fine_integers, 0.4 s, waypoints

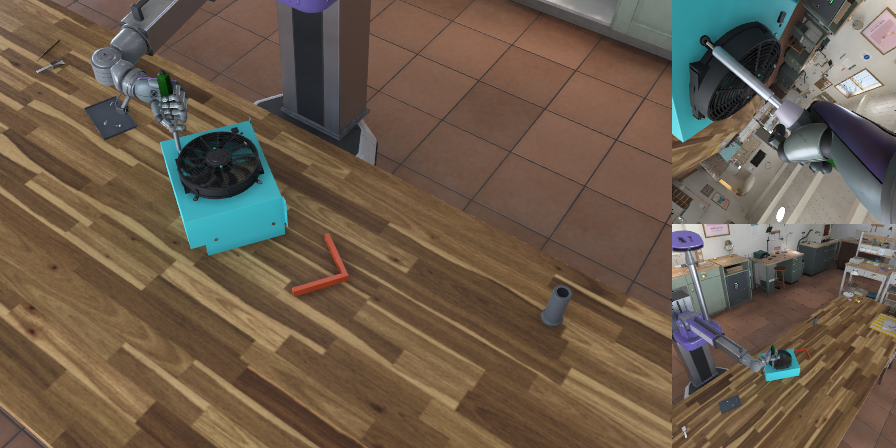R 765 305 279, 56 82 -8, -82 55 -12, 0, tips 35 64 103, 19 32 75, 6 29 74, -8 27 69, -19 29 64. Base. Camera 1492 1259 1344, -51 -37 -77, -59 81 0
76532,30538,27894,-8791,14471,6395,0,3529,6401,10269,1862,3199,7467,570,2861,7373,-765,2653,6862,-1856,2867,6427,0,0,0

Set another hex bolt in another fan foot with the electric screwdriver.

76528,30575,27603,-8843,14547,6365,0,3456,6583,10100,1892,3115,7344,580,2921,7383,-787,2645,6839,-1691,2954,5724,1,-8,0
